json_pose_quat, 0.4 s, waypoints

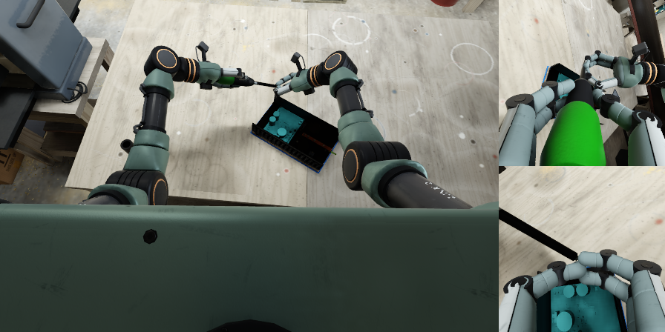R 659 -88 151, 30 63 -72, 77 -61 -21, 0, tips 0 -4 129, 12 5 130, -12 3 130. L 619 36 241, 32 -77 -55, -30 -63 72, 20, tips 0 19 145, 12 -16 146, -12 -20 146. Base. Camera 111 1 830, 36 0 -93, 1 -100 0
{"right": {"position": [0.659, -0.088, 0.151], "rotation": [0.246, -0.849, -0.370, -0.286], "gripper": 0.000, "thumb": [0.000, -0.004, 0.129], "index": [0.012, 0.005, 0.130], "middle": [-0.012, 0.003, 0.130]}, "left": {"position": [0.619, 0.036, 0.241], "rotation": [0.424, 0.878, -0.067, 0.212], "gripper": 0.020, "thumb": [0.000, 0.019, 0.145], "index": [0.012, -0.016, 0.146], "middle": [-0.012, -0.020, 0.146]}, "base": [0.000, 0.000, 0.000]}

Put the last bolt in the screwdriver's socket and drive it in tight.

{"right": {"position": [0.660, -0.090, 0.150], "thumb": [0.000, -0.004, 0.128], "index": [0.012, 0.004, 0.130], "middle": [-0.012, 0.002, 0.130]}, "left": {"position": [0.618, 0.035, 0.241], "gripper": 0.005, "thumb": [0.000, -0.010, 0.130], "index": [0.012, 0.006, 0.135], "middle": [-0.012, 0.009, 0.132]}}
